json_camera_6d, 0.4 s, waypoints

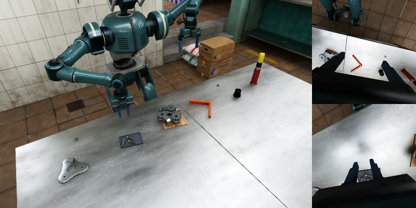R -168 57 1105, 3 78 62, 94 -23 24, 34. L 196 -335 1241, 3 79 62, 87 -32 37, 110. Base. Camera 806, -3 -79 -62
{"right": {"position": [-0.168, 0.057, 1.105], "rotation": [-0.328, -0.577, 0.748, 0.944, -0.227, 0.239], "gripper": 0.034}, "left": {"position": [0.196, -0.335, 1.241], "rotation": [-0.488, -0.529, 0.694, 0.872, -0.320, 0.370], "gripper": 0.110}, "base": [0.000, 0.000, 0.000]}

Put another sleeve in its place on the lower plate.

{"right": {"position": [-0.311, 0.102, 1.073], "rotation": [-0.224, -0.598, 0.769, 0.974, -0.163, 0.157], "gripper": 0.034}, "left": {"position": [0.196, -0.335, 1.241], "rotation": [-0.488, -0.529, 0.694, 0.872, -0.321, 0.369], "gripper": 0.110}, "base": [0.000, 0.000, 0.000]}
